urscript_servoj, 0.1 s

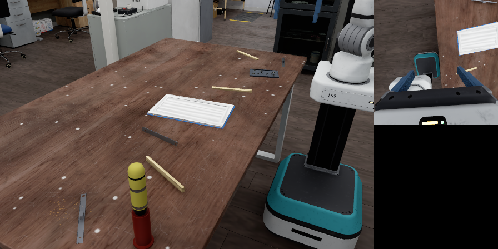R joints 34 -5 109 0 76 -33, 371 -208 394, 1 0 -100, -3 -100 0, 110. Torso joints 463. Base. Camera 1450 -61 603, -77 -38 -51, -44 90 0
servoj([0.5931, -0.0803, 1.9040, 0.0059, 1.3183, -0.5703])
rq_move(0)
set_torso([0.463])
set_base([0.000, 0.000, 0.0000])

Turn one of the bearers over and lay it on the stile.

servoj([0.6722, -0.1046, 1.9427, 0.0054, 1.3038, -0.5098])
rq_move(28)
set_base([0.000, 0.000, 0.0001])
